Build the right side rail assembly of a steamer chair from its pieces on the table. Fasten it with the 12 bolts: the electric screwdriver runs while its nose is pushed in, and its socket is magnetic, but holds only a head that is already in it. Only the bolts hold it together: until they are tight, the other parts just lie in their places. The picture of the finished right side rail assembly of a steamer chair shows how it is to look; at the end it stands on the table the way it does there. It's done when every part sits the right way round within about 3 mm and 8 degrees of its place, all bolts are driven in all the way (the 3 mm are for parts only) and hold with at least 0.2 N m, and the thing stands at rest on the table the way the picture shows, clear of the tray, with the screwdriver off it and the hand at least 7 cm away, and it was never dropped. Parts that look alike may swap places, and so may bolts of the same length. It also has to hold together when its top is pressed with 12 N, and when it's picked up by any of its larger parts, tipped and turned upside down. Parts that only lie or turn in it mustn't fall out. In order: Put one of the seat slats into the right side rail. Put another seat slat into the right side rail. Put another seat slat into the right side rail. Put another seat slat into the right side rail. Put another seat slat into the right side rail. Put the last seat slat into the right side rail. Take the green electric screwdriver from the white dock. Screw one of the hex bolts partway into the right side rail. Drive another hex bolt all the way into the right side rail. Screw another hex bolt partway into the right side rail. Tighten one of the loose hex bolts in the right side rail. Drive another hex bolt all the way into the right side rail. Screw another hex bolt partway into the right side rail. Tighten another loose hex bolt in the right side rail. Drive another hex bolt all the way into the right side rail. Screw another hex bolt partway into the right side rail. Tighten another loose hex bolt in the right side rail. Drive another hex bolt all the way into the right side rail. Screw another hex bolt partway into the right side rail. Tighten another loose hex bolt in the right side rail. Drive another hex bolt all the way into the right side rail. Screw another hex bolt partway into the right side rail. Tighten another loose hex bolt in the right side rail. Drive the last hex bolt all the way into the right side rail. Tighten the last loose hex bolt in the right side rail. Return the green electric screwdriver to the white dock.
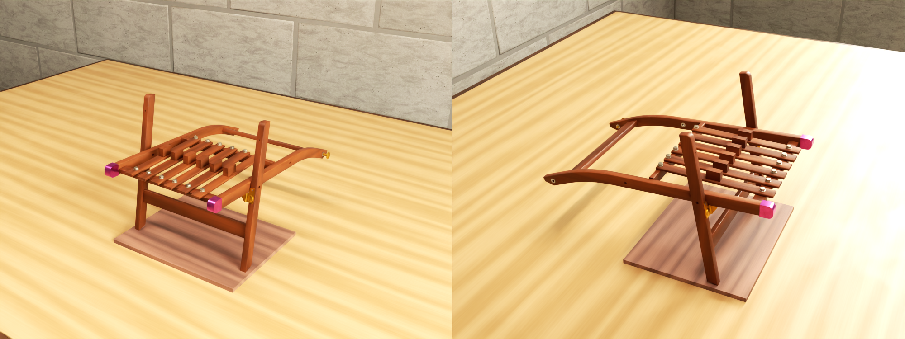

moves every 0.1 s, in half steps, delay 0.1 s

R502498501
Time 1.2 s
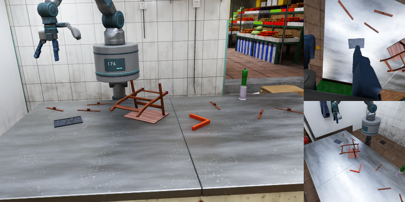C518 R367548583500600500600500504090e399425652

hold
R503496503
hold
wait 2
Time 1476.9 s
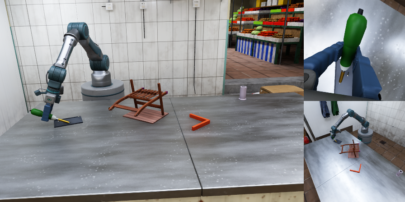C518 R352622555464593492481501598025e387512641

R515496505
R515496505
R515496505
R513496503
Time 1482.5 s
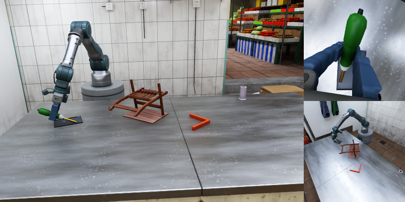C518 R362622557464593492481501598025e391510642

R515496505
R515496505
R514498507500502502500
R512498507
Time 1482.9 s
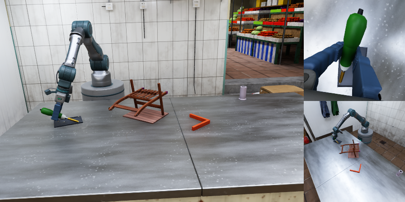C518 R365622558464593492481501598025e393510643

R508498506498502500500
hold
hold
R500496502500500502500
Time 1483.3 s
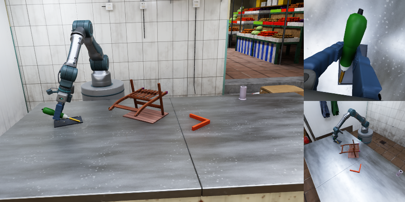C518 R366622559464593492482502598025e393509643

hold
hold
hold
hold
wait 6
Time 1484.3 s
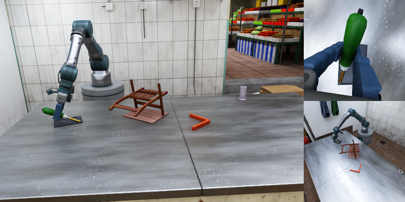C518 R366622559464593493482501598025e393509643

hold
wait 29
R500498508500506502500
R502498524500520502500
R502496534500528502500
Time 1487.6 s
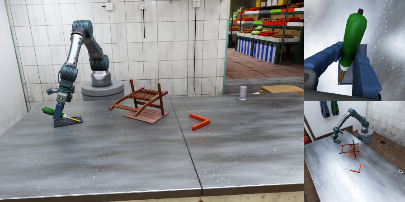C518 R366622560464593495488501599025e393509643

R503496530499526502500
R503498520500518502500
R502498510500510502500
hold
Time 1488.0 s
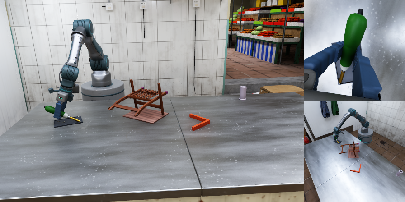C518 R366622565463593500502501600025e394508644

hold
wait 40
R500496500502498501500
R501496494507494503500
R502494489509492502500
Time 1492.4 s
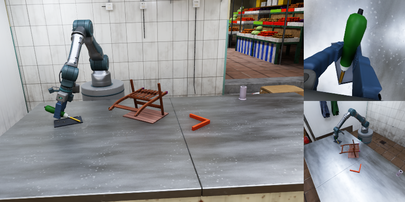C518 R366622564463593501501500600025e394509643

R502496491
R501496498500498502500
R502496501
R502496500497498503500
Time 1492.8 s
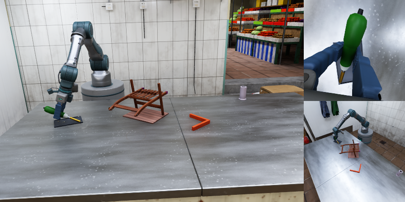C518 R367622563463593503498496600025e394511642

R501498498488494501500
R501500496480492501500
R501500496476490502500
R501498494476488502500
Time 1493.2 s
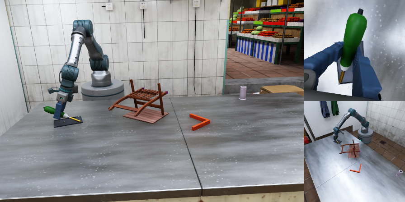C518 R366622562463593495494504600025e394508644

R501498494475488500500
R501498494475488500500
R501498496475488500500
R503496495480490501500
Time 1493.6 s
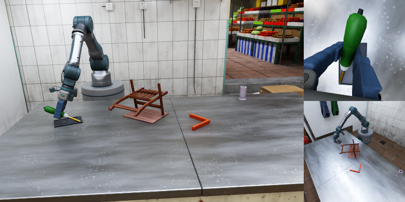C518 R366622560465590473485523596025e393501650

R502496500488494501500
hold
hold
hold
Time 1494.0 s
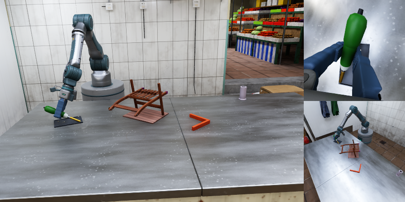C518 R366622560467588465482530594025e392500652

hold
hold
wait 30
R500494502
R499492502
